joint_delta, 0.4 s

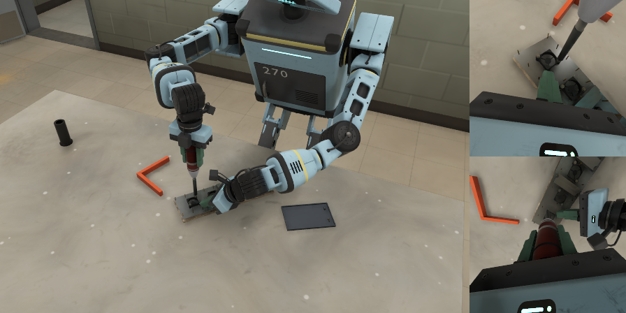R joints 116 21 -80 73 -95 98 -129, 603 -124 178, 1 -1 -100, -2 100 -1, 36. L joints 89 3 -63 49 -87 59 -63, 619 -83 30, 1 -74 -67, -100 -1 -1, 0. Torso joints 386. Base. Camera 1352 357 921, -70 -32 -64, -42 91 0

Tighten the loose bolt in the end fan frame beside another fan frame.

R516453499388497499435490 L498498498494498500499500 B500500500
